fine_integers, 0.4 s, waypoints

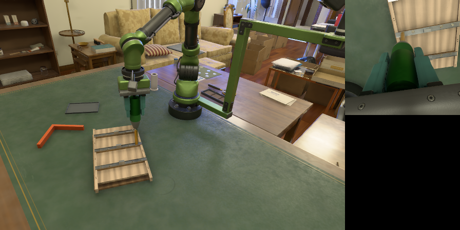R 362 93 939, 1 2 -100, 90 -43 0, 38. Camera 721 629 1331, -60 -60 -53, -73 69 5
36229,9288,93936,-26441,-16787,-226,3789

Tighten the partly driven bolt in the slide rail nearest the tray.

36101,9206,93448,-26460,-16774,-112,2790
